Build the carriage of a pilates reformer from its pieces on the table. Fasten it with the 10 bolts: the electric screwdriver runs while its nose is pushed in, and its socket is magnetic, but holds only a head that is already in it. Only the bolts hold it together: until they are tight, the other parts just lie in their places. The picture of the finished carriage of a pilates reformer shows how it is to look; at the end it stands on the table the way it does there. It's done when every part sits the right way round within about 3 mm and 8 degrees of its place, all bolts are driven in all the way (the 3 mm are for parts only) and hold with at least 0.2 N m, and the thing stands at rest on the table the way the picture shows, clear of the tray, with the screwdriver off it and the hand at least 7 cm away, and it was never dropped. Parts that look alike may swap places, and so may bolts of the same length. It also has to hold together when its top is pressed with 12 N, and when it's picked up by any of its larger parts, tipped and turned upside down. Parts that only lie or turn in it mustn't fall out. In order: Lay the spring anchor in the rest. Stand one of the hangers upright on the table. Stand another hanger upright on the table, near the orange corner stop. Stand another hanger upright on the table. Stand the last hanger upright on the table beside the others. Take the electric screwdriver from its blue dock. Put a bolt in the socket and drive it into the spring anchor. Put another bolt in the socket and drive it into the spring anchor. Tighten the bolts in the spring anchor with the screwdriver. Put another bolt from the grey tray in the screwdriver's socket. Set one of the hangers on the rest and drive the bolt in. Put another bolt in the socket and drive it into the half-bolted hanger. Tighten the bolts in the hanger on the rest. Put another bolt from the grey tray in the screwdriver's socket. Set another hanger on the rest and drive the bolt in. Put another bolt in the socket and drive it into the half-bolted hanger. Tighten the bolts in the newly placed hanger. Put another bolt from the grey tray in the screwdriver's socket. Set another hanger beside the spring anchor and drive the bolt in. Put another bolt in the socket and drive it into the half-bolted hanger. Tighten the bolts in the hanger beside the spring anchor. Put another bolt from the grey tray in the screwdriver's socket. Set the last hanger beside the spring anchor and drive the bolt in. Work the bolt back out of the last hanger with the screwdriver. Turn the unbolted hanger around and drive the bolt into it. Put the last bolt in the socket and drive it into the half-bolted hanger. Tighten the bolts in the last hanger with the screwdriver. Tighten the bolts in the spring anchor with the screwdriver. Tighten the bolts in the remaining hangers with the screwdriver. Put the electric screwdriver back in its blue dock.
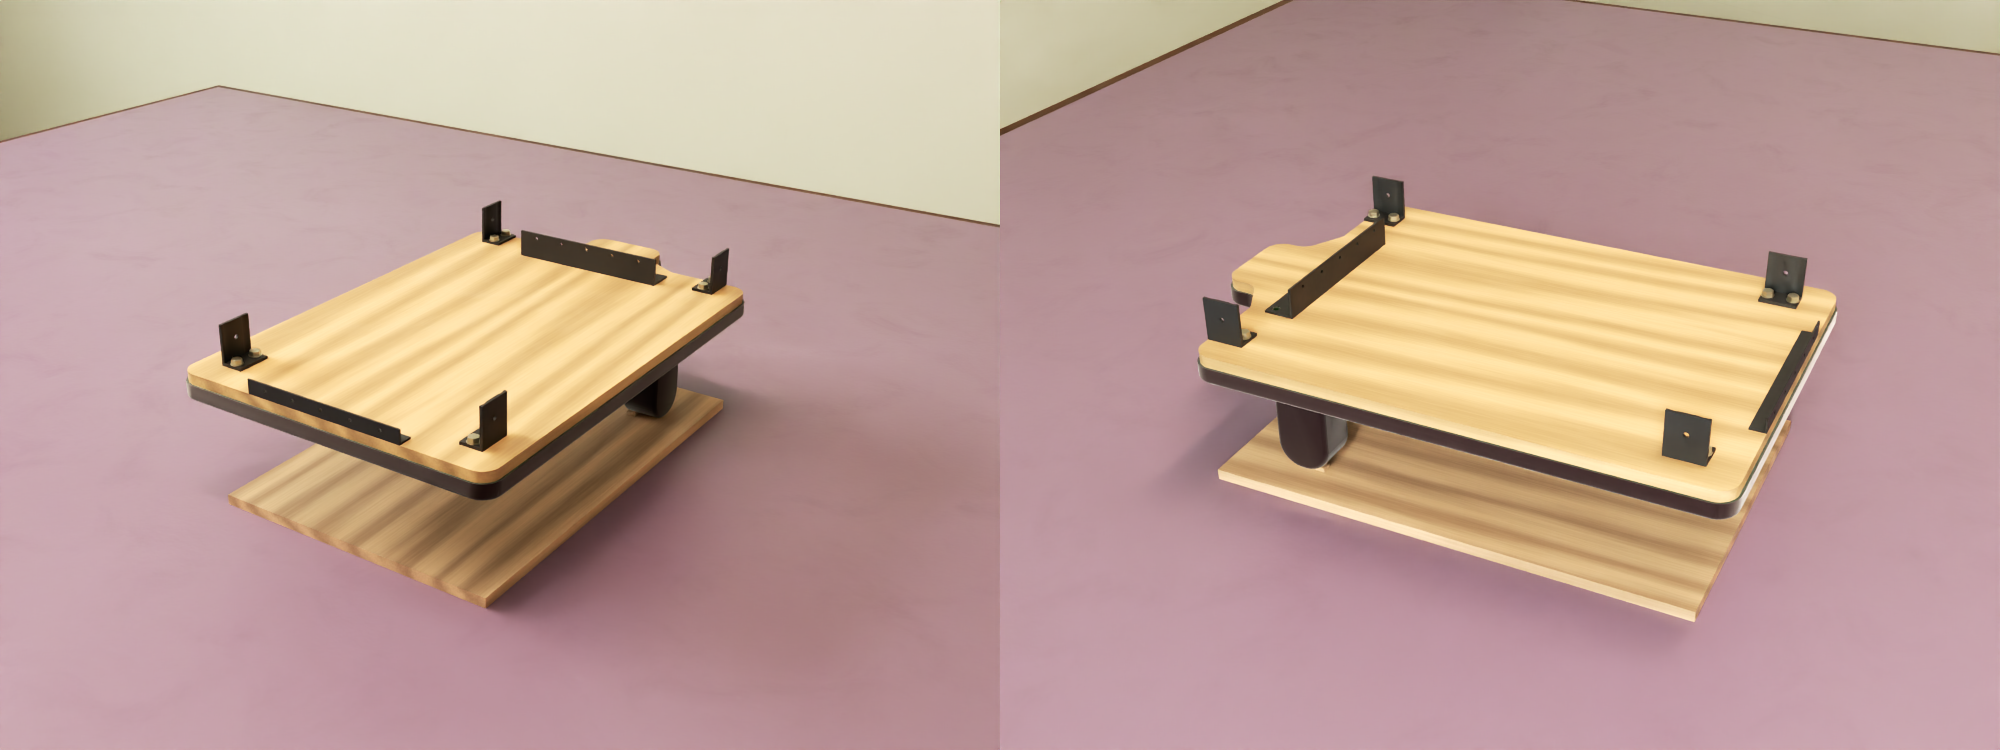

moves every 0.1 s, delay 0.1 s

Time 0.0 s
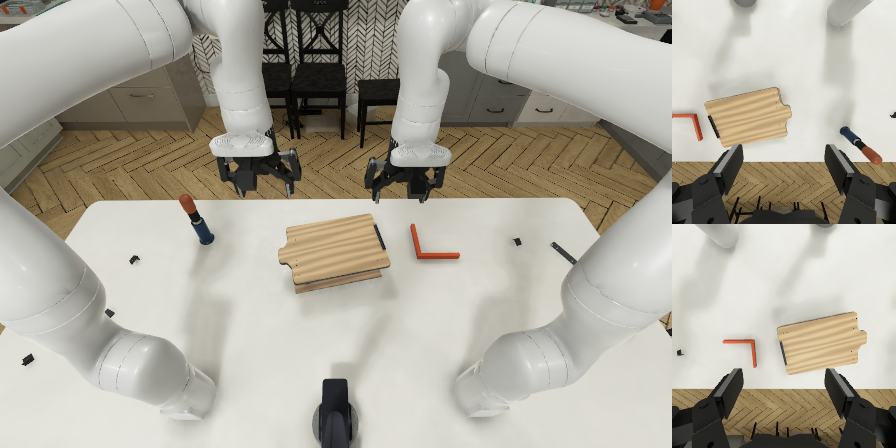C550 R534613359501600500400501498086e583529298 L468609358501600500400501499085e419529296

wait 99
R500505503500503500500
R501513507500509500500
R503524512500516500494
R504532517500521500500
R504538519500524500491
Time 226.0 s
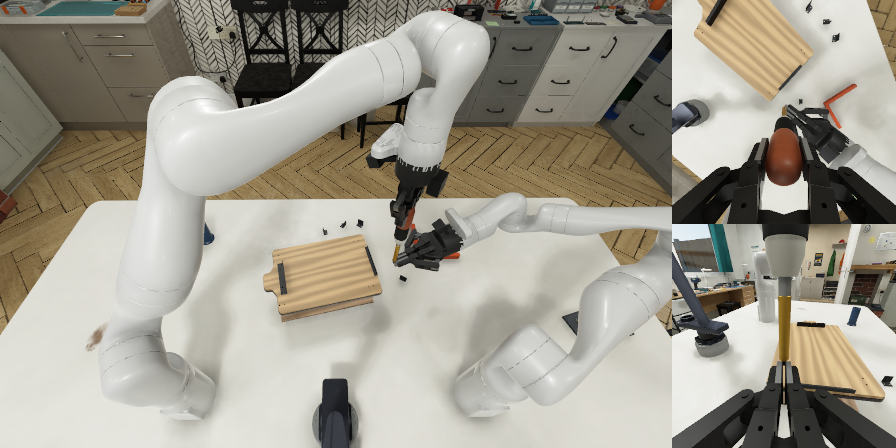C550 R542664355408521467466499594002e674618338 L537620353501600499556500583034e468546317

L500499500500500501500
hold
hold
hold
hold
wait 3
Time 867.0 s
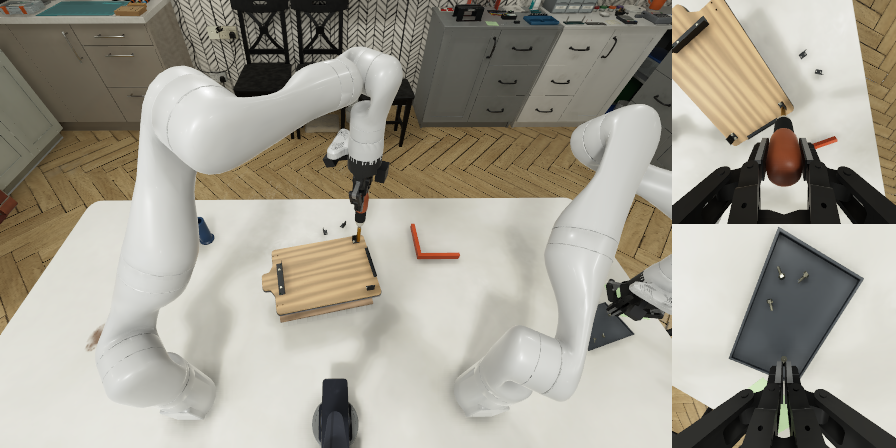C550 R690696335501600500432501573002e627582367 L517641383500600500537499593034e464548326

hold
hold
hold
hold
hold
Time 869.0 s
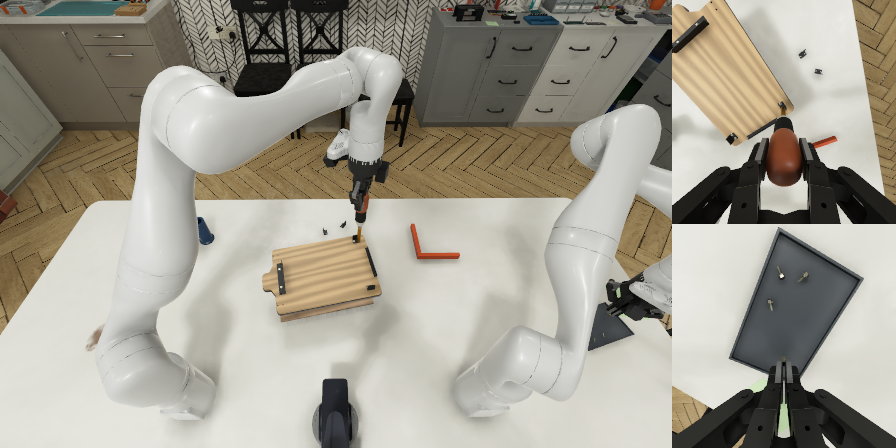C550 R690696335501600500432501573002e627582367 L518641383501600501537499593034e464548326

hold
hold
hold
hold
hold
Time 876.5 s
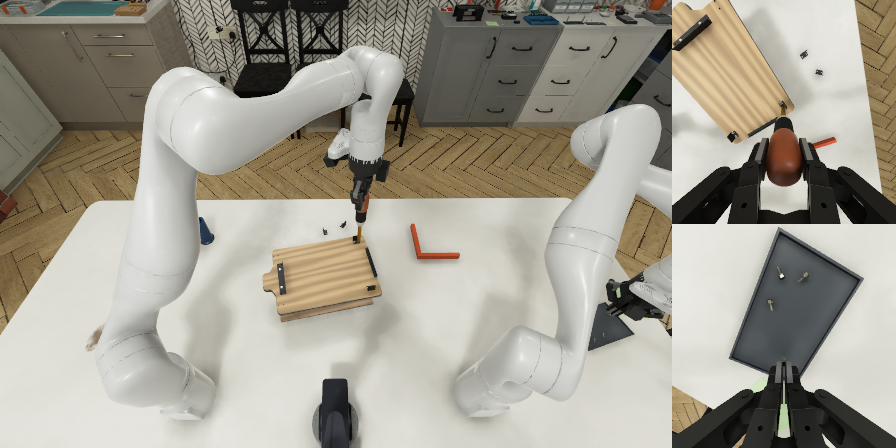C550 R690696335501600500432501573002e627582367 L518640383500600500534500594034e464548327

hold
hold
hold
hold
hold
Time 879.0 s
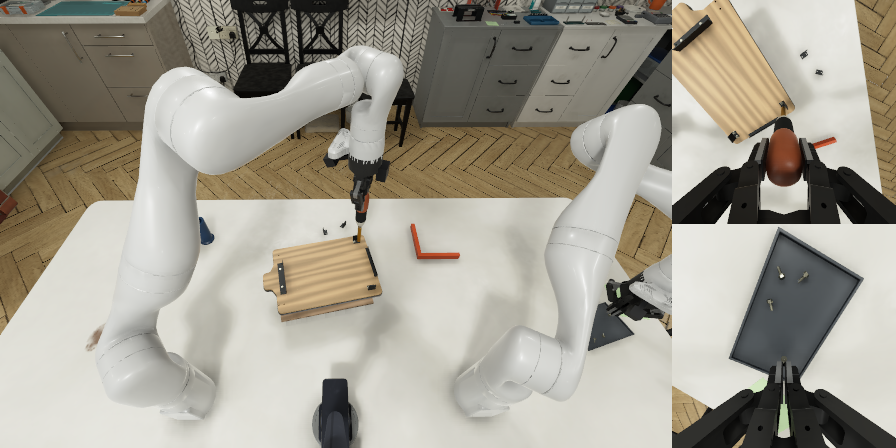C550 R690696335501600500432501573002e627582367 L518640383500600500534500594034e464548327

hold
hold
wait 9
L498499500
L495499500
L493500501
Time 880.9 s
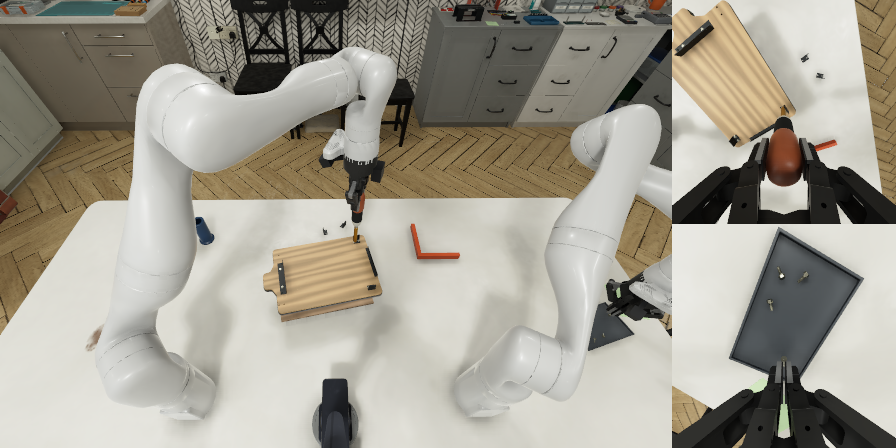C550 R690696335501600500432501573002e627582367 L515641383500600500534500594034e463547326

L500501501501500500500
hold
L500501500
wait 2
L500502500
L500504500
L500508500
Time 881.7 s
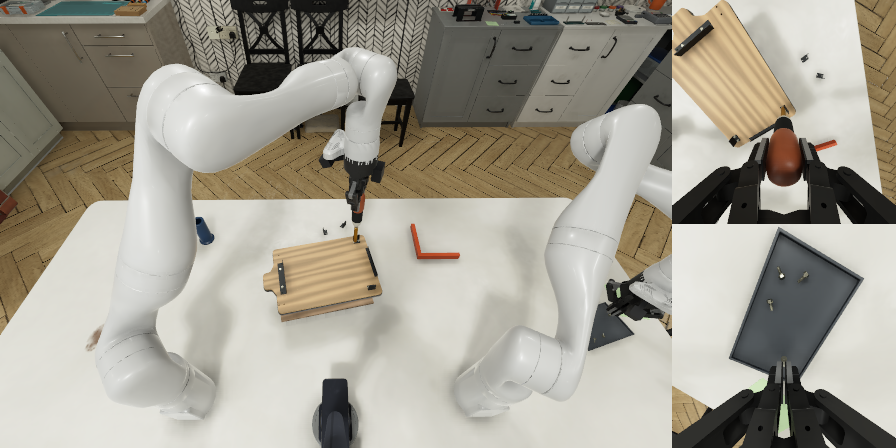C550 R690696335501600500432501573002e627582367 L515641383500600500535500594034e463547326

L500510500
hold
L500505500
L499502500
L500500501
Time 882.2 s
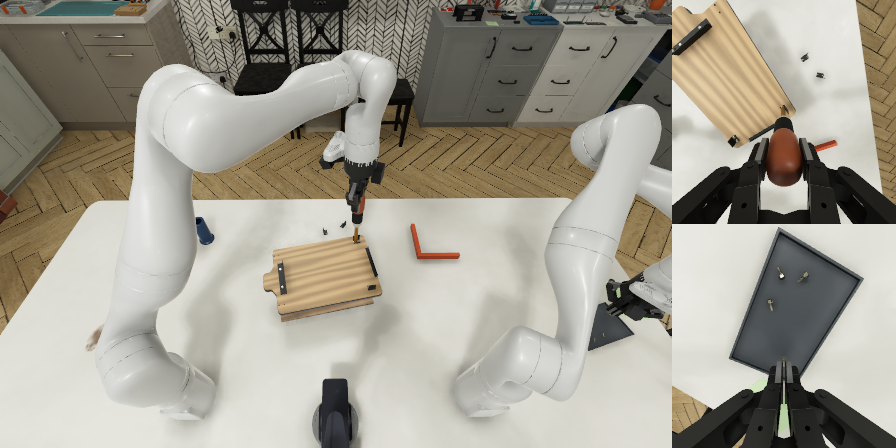C550 R690696335501600500432501573002e627582367 L515642383501600499535500594034e463547326

L500500501
L501500501
hold
hold
L501501501
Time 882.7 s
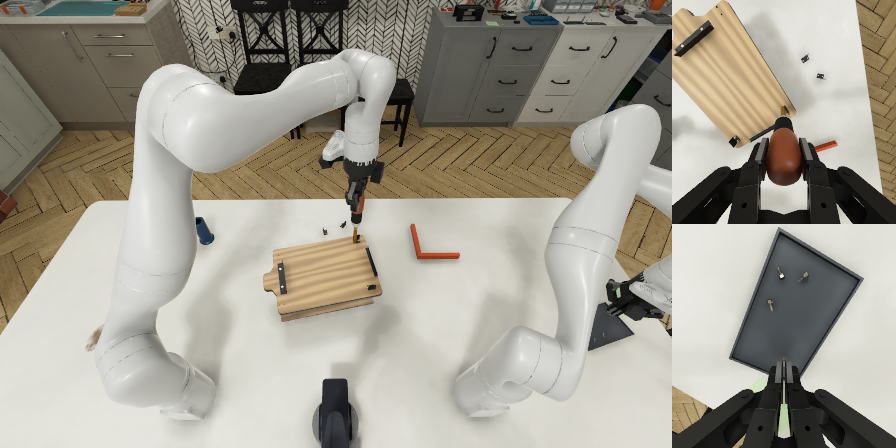C550 R690696335501600500432501573002e627582367 L515642383500600499534501594034e463547326

L500500500
hold
L501500500
hold
hold
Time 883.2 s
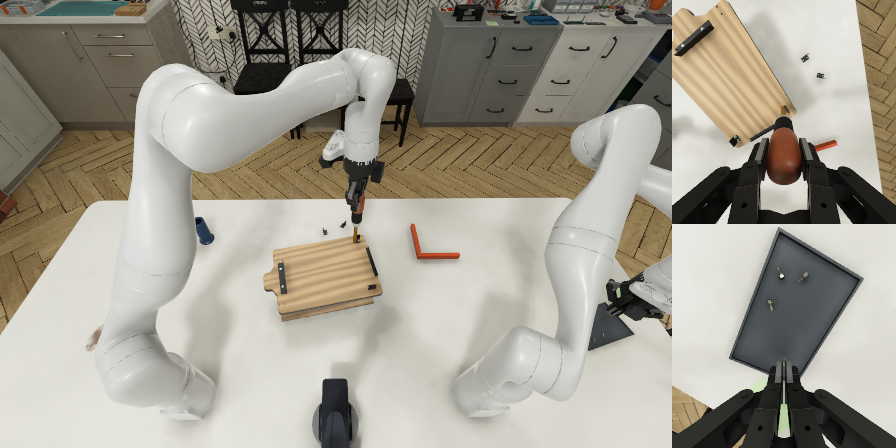C550 R690696335501600500432501573002e627582367 L515641383500600500534500594034e463547326

hold
L500501501
hold
hold
hold
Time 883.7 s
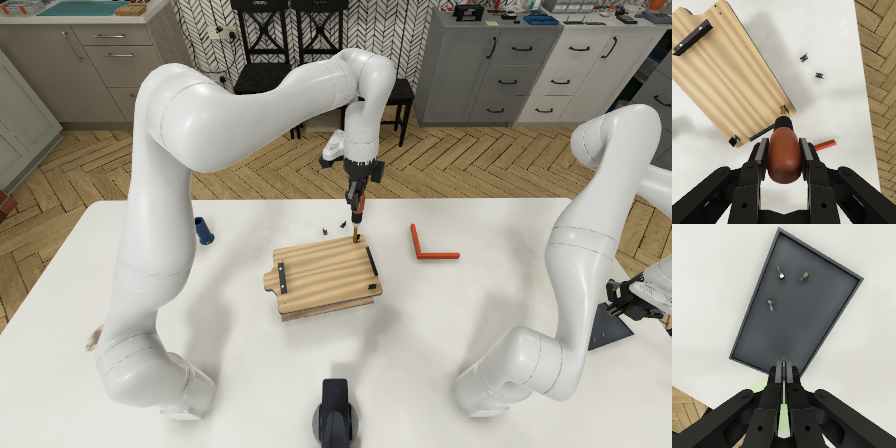C550 R690696335501600500432501573002e627582367 L515641383501600501534499594034e463547326

hold
hold
L501502500
hold
hold
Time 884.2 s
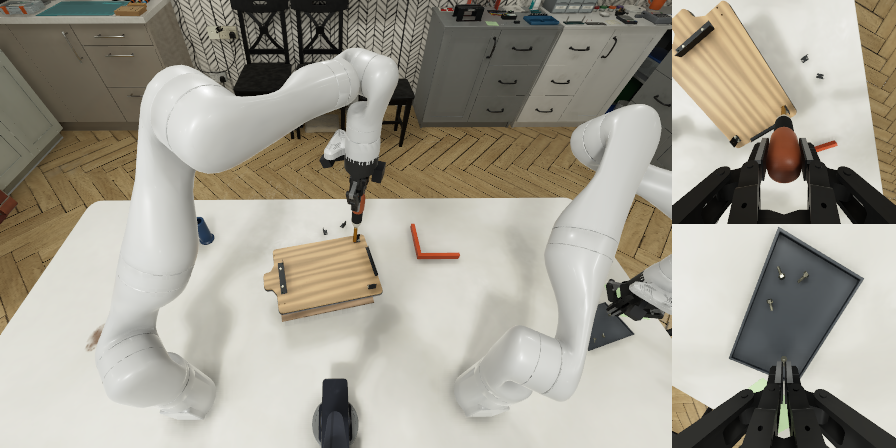C550 R690696335501600500432501573002e627582367 L515641383500600500535500594033e463548326

hold
L500501501
hold
hold
hold
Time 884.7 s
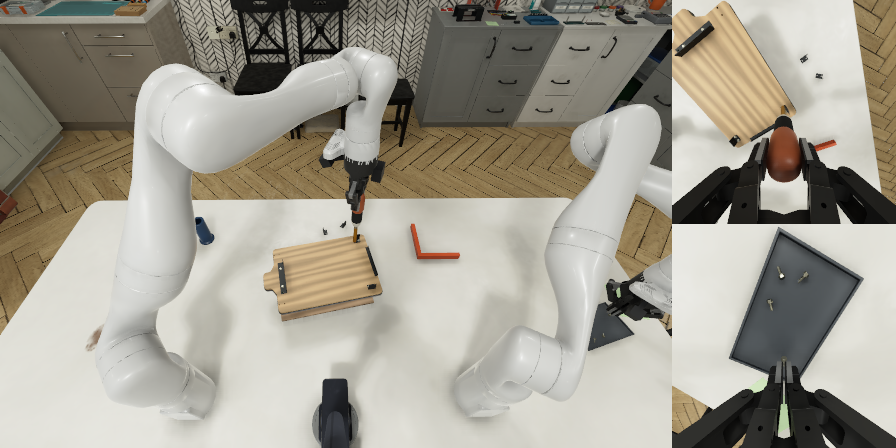C550 R690696335501600500432501573002e627582367 L515641383500600500535500594033e463547326

hold
hold
hold
hold
hold
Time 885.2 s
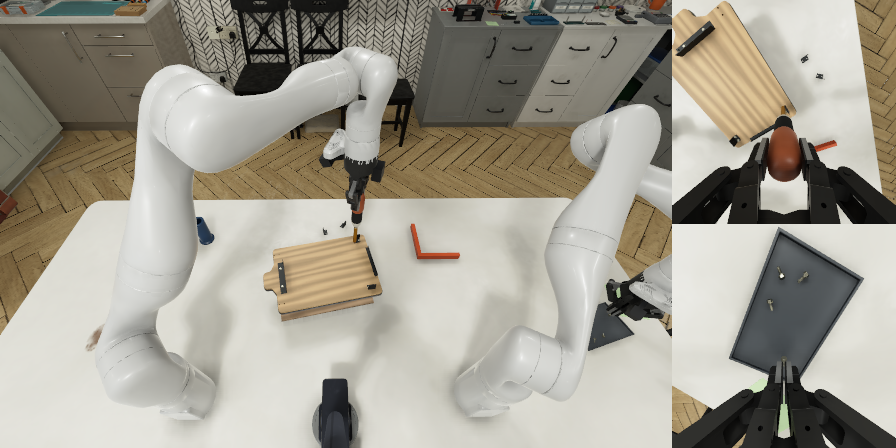C550 R690696335501600500432501573002e627582367 L515641383500600500534500594034e463548327

hold
hold
hold
hold
L500503501
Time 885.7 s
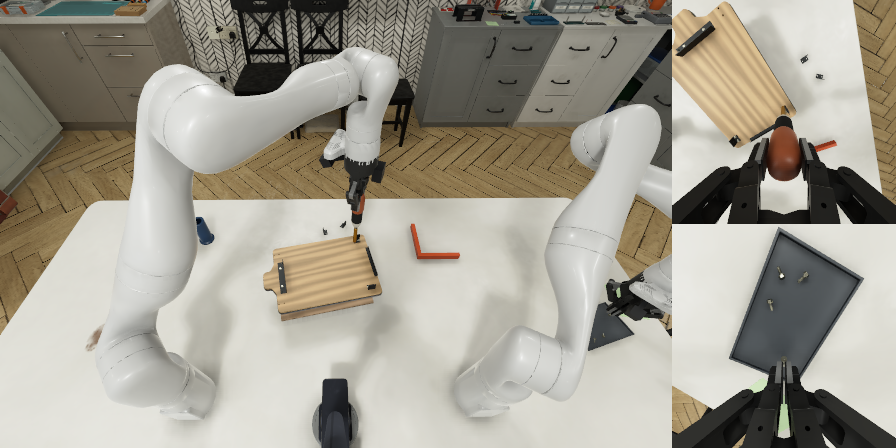C550 R690696335501600500432501573002e627582367 L515641383500600501535499594033e463547326

L501504502
hold
L500503502
hold
hold
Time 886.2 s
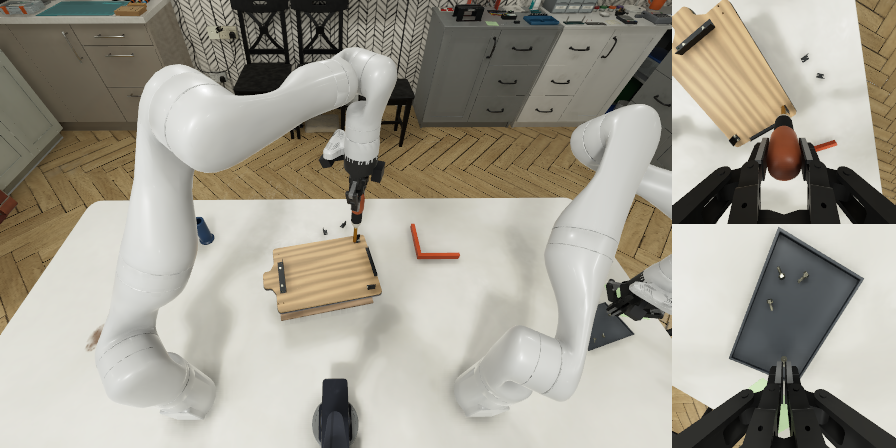C550 R690696335501600500432501573002e627582367 L515641383500600500534500594033e463548327

L501503501
hold
hold
L501502500
hold
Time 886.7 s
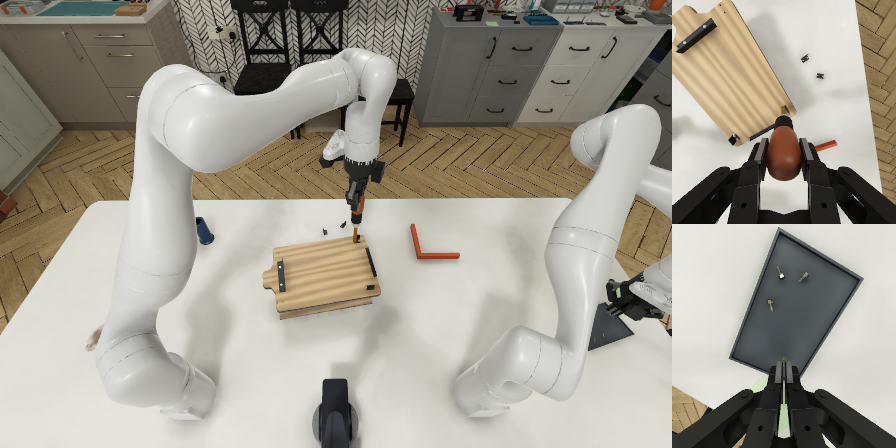C550 R690696335501600500432501573002e627582367 L515641383500600500534500594034e463547326

hold
L500503500
hold
L500506501
L501507500
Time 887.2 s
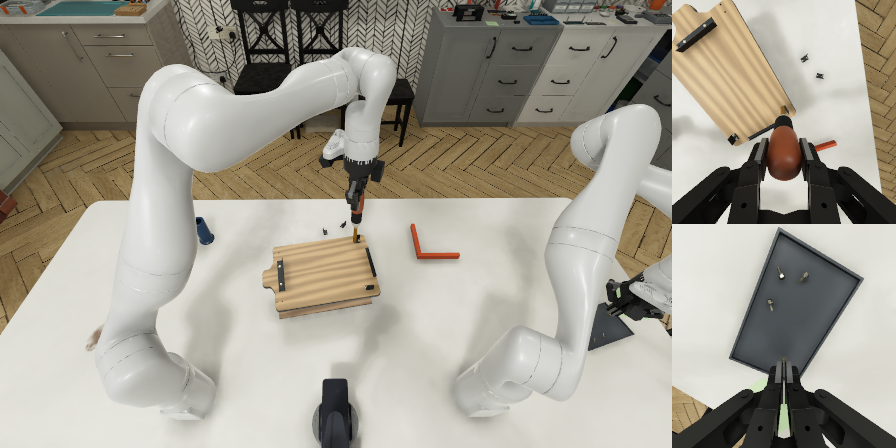C550 R690696335501600500432501573002e627582367 L515641383501600500534500594034e463548327

hold
L500504503
L500500503
L499499503
L499497501
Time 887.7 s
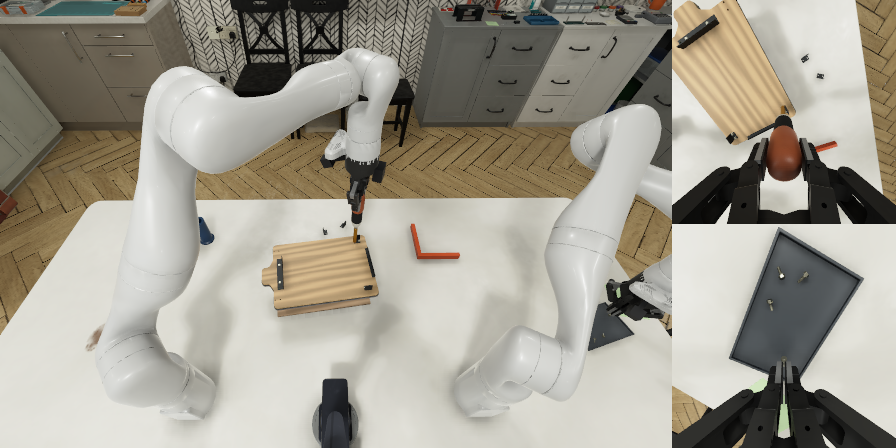C550 R690696335501600500432501573002e627582367 L516641383500600499534501594034e464548327

hold
hold
hold
hold
L501499501
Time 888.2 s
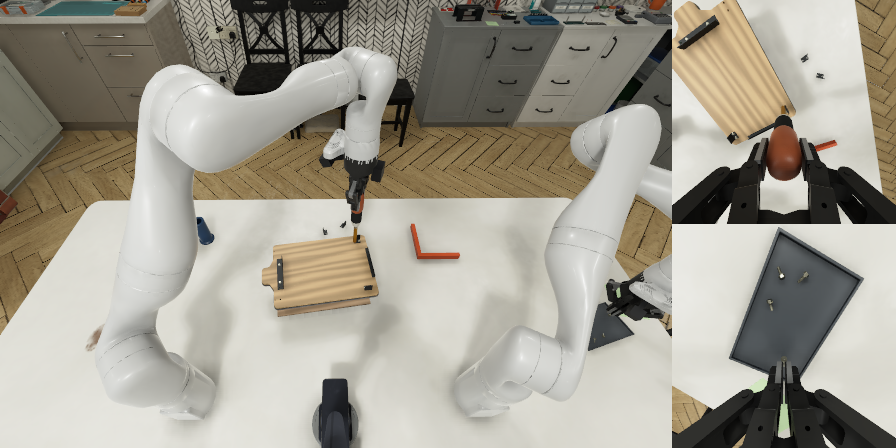C550 R690696335501600500432501573002e627582367 L515641383501600499535500594034e463548327

hold
hold
hold
hold
hold
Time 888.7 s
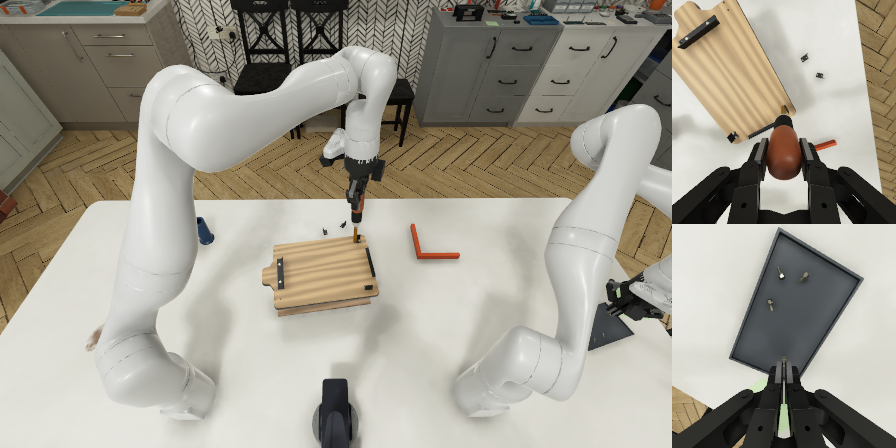C550 R690696335501600500432501573002e627582367 L515641384501600499534501594034e463548327

hold
hold
hold
hold
hold
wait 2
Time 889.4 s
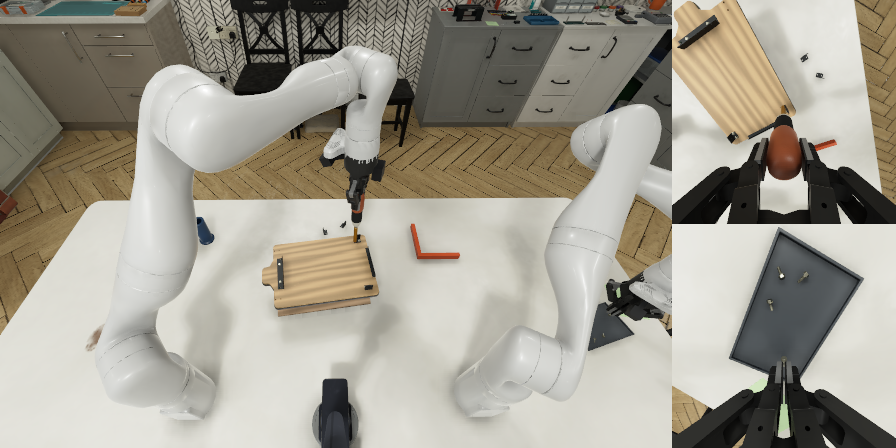C550 R690696335501600500432501573002e627582367 L516641384500600500534500594034e463548327

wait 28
L500502500
L501506499
L501508499
L501506499
L500504499
L500500499
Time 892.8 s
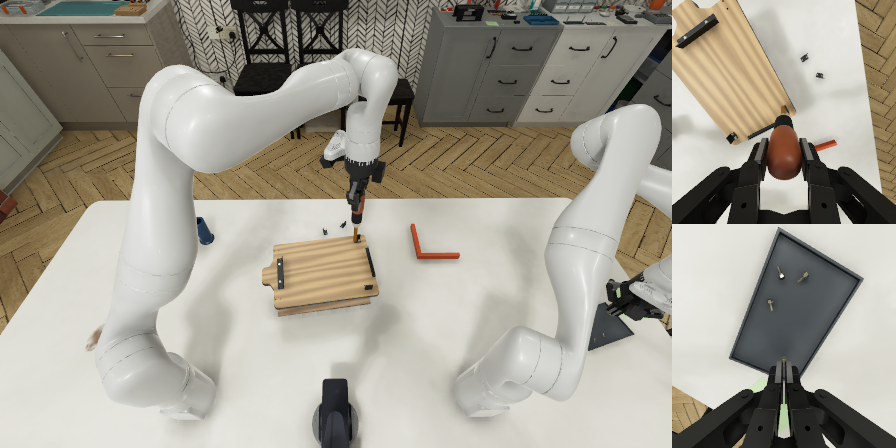C550 R690696335501600500432501573002e627582367 L516641383500600500534500594034e463548326

L500497500
hold
L500498500
hold
L500498500
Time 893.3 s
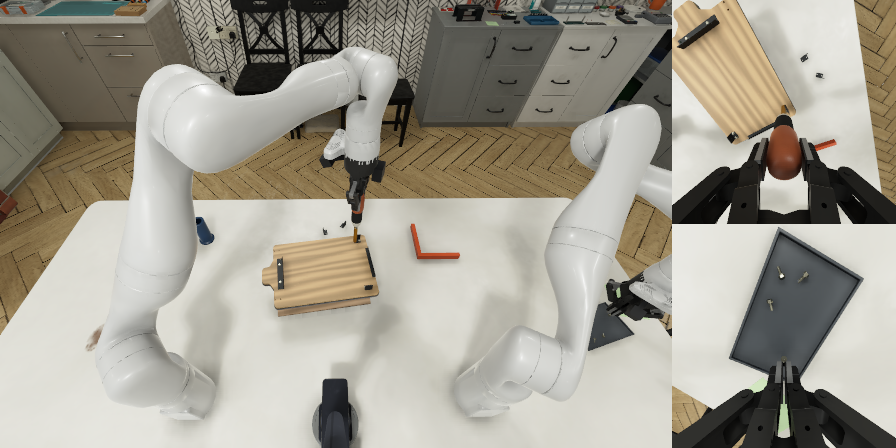C550 R690696335501600500432501573002e627582367 L516641383500600500534500594034e463547326

hold
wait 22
L500502500
L500507500
L500508500
hold
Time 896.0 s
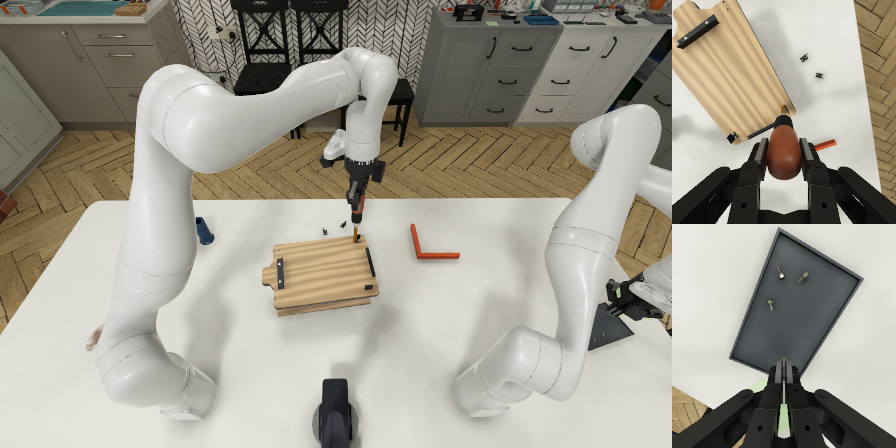C550 R690696335501600500432501573002e627582367 L516641383500600500534500594034e463547326

L500502500
L500499500
L501498501
L500497500
hold
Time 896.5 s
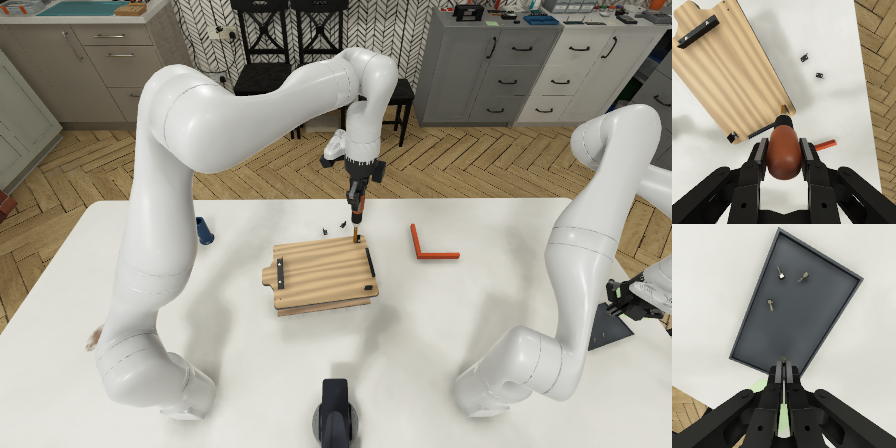C550 R690696335501600500432501573002e627582367 L516641383500600500534500594034e463547326

hold
hold
hold
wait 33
L500500500
L500505500e498501503
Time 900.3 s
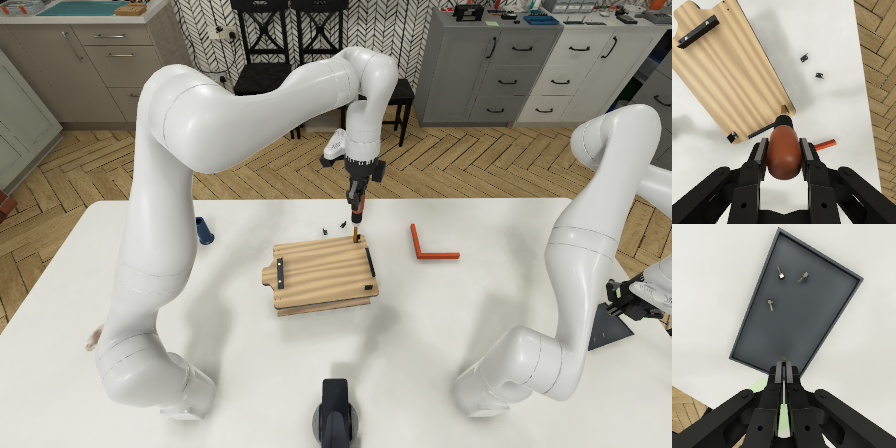C550 R690696335501600500432501573002e627582367 L516641383500600500534500594034e463547326

L501509500
hold
L500505500
L500501500
L500498500
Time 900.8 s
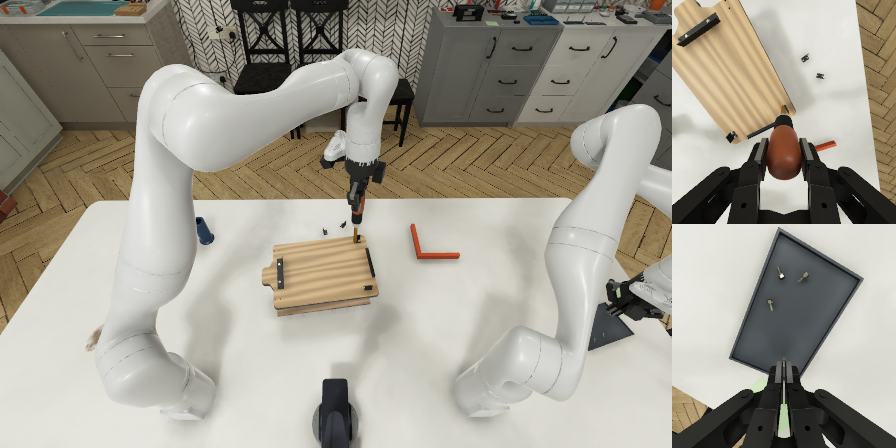C550 R690696335501600500432501573002e627582367 L516641383500600500533500594034e463547327

L500498500
hold
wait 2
L500499500
hold
hold
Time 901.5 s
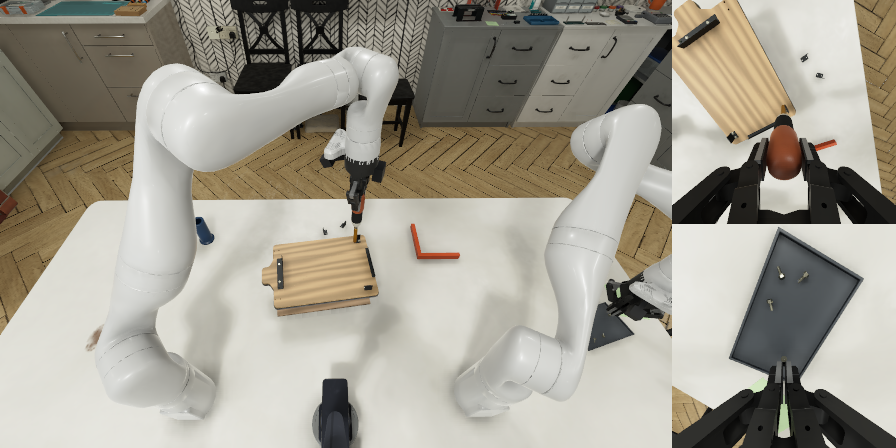C550 R690696335501600500432501573002e627582367 L516641383500600500534500594034e462547327

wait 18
L500499500500499500500
L500499500500497500500
L500498500500496500500
L500497500500495500500
L500496500500498500500
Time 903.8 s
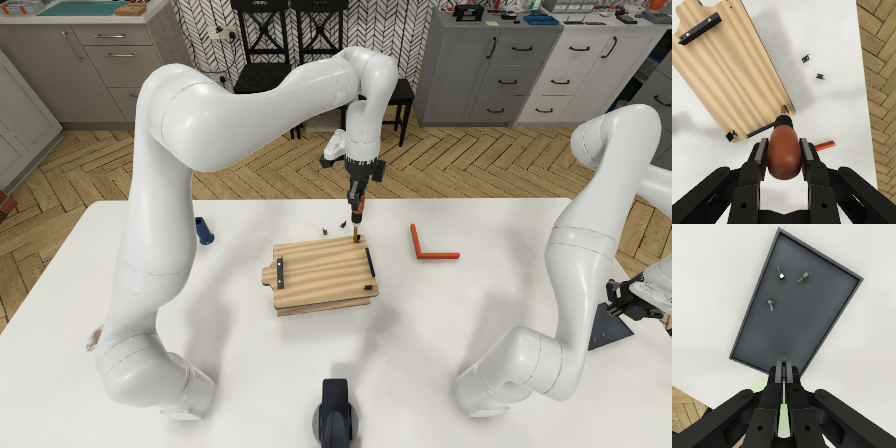C550 R690696335501600500432501573002e627582367 L516641383500600500531500595034e463547326

L500495500500503500500
L500494500500502500500
L500496499500498500500
L500495499500496500500
L500490498
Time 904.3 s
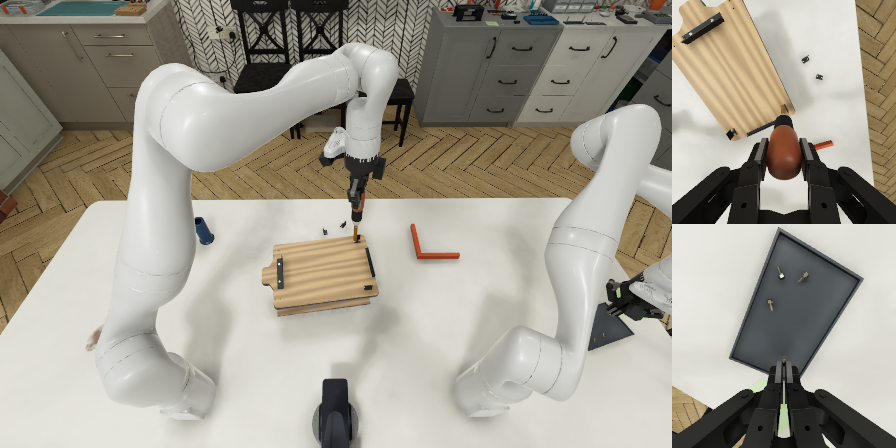C550 R690696335501600500432501573002e627582367 L516639383500600500530500596034e462547326

L500487499
L501489499
L501493499
hold
hold
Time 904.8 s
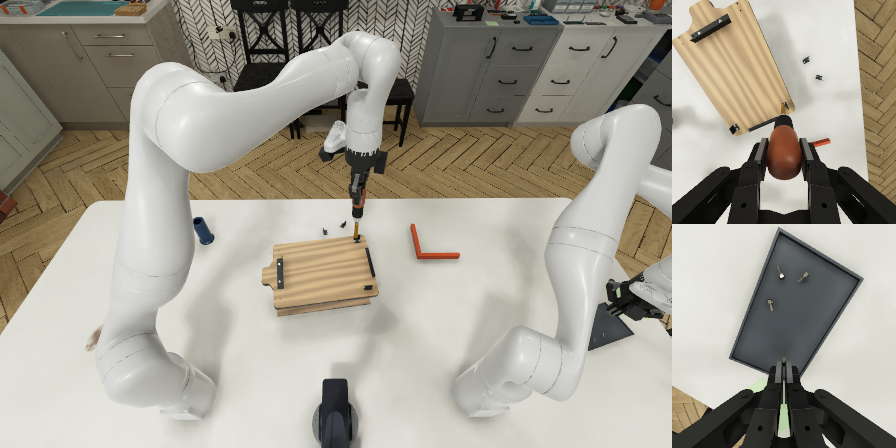C550 R690696335501600500432501573002e627582367 L516634382500600500528499596034e462546325

hold
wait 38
L502502501
L506506501
L508510501
L508509502
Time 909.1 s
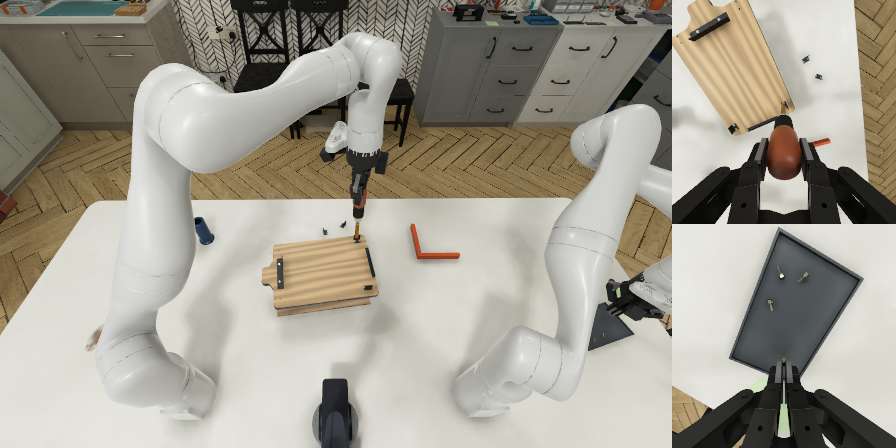C550 R690696335501600500432501573002e627582367 L517636383500600500528500596034e463547326

L504507502
L501506501
L500504501
L501502501
hold
